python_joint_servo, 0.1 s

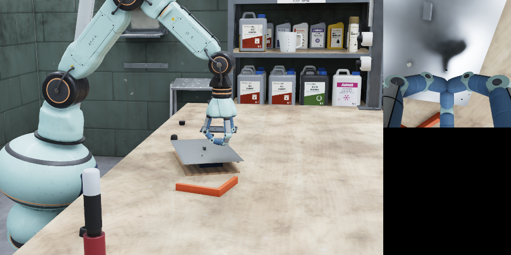R joints 2 21 100 1 47 -3, 473 -21 836, 0 -1 -100, 100 1 0, 0, tips 0 -8 133, 7 4 132, -7 4 132. Torso joints 155. Base. Camera 687 -1643 1244, -18 96 -21, 98 18 -1
arm.servo_j([0.043, 0.374, 1.752, 0.014, 0.821, -0.050])
arm.gripper.move(0.000)
arm.move_thumb(0.000, -0.008, 0.133)
arm.move_index(0.007, 0.004, 0.132)
arm.move_middle(-0.007, 0.004, 0.132)
torso.move(0.155)
base.move(0.000, 0.000, 0.000)

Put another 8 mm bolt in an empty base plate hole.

arm.servo_j([0.043, 0.373, 1.753, 0.014, 0.820, -0.048])
arm.move_thumb(0.000, -0.007, 0.132)
arm.move_index(0.003, 0.002, 0.130)
arm.move_middle(-0.004, 0.003, 0.130)
